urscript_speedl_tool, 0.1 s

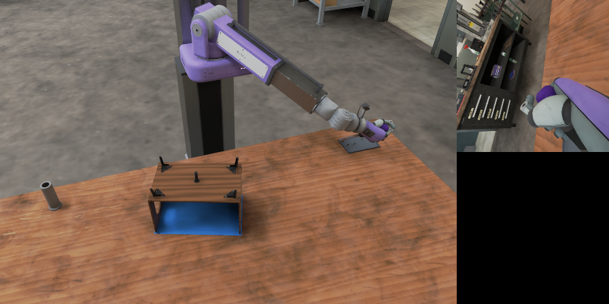R 613 898 1224, 75 11 66, 52 52 -68, 0, tips 36 65 102, 19 31 73, 6 28 74, -8 26 69, -20 27 69. Base. Camera 1031, -2 64 77, 100 3 0

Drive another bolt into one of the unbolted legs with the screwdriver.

speedl(in_tool([0.003, 0.113, 0.018, -0.49, 0.03, 0.32]), a=5)
rq_move(255)
set_thumb([0.000, 0.000, 0.000])
set_index([0.000, 0.000, 0.000])
set_middle([0.000, 0.000, 0.000])
set_ring([0.000, 0.000, 0.000])
set_little([0.000, 0.000, 0.000])
set_base([0.000, 0.000, 0.00])
